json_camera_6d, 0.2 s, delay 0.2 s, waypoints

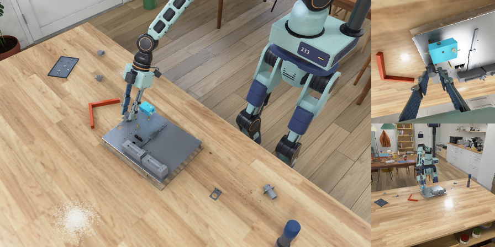R -220 -45 1253, -31 86 41, 76 48 -43, 31. Base. Camera 1765, 0 -66 -75
{"arm": {"position": [-0.220, -0.045, 1.253], "rotation": [0.569, -0.176, 0.803, 0.760, 0.485, -0.432], "gripper": 0.031}, "base": [0.000, 0.000, 0.000]}

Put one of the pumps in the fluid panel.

{"arm": {"position": [-0.220, -0.043, 1.256], "rotation": [0.560, -0.181, 0.809, 0.762, 0.496, -0.417], "gripper": 0.018}, "base": [0.000, 0.000, 0.000]}
